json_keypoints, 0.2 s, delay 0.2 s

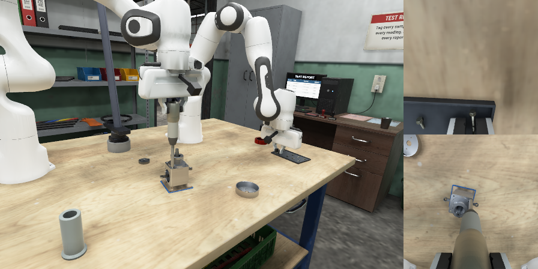R 446 -14 264, 0 0 -100, 0 -100 0, 37. L 461 579 19, 0 0 -100, -100 7 0, 10. Camera 1004 -402 389, -71 64 -28, 66 75 5
{"right": {"points": [445.9, -14.9, 384.0, 445.8, 14.3, 264.1, 445.6, -43.1, 263.9]}, "left": {"points": [460.9, 578.8, 139.3, 445.8, 579.8, 19.3, 475.7, 577.9, 19.3]}}

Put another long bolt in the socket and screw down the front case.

{"right": {"points": [445.5, -15.3, 377.9, 445.4, -5.1, 257.9, 445.3, -25.1, 257.9]}, "left": {"points": [460.4, 582.1, 136.6, 445.4, 582.6, 16.6, 475.4, 581.9, 16.6]}}
